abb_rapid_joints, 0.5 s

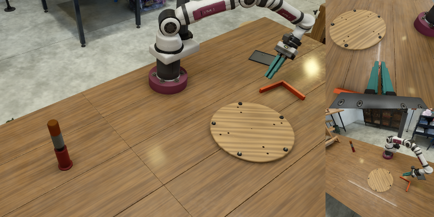R joints -57 65 55 -58 115 -66, 294 301 82, -1 -63 -77, -100 0 1, 6. Camera 895 -709 867, -59 45 -67, 60 80 1
MoveAbsJ [-57.0,65.5,55.4,-57.6,114.5,-66.4], vmax, fine, tool0;
g_MoveTo 6.3;

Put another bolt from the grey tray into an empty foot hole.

MoveAbsJ [-56.2,67.7,61.5,-74.9,111.0,-73.3], vmax, fine, tool0;
g_MoveTo 5.2;
